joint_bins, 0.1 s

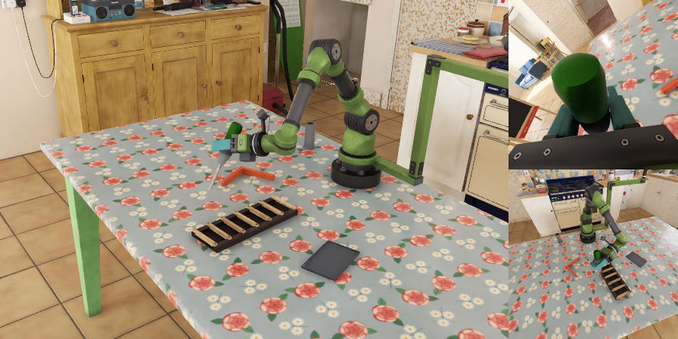R joints 0 34 20 102 -119 98 -50, 494 -77 203, 36 -88 -30, -87 -21 -44, 42. Camera 1245 1129 814, -53 -73 -43, -82 58 2

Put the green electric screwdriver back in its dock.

132 119 127 135 138 131 126 88
